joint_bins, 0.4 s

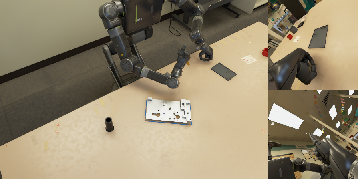R joints 37 -1 -32 60 149 -94 -15, 373 44 257, -87 29 40, 48 64 60, 0, tips 67 94 79, 22 36 73, 5 31 69, -11 27 64, -28 39 74. L joints 15 54 -36 123 12 -94 90, 384 333 3, 0 0 -100, -71 -70 0, 0, tips 17 -38 106, 19 -51 108, 7 -43 69, -10 -41 62, -21 -40 56. Torso joints 272. Base. Camera 1072 -720 1057, -54 35 -77, 54 84 0

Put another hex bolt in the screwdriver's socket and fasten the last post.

128 128 128 128 128 128 128 0 128 128 128 128 128 128 128 128 128 128 128 128 128 128 128 126 128 128 127 127 132 129 0 128 131 129 127 125 130 128 128 128 128 128 128 128 128 128 128 128 128 128
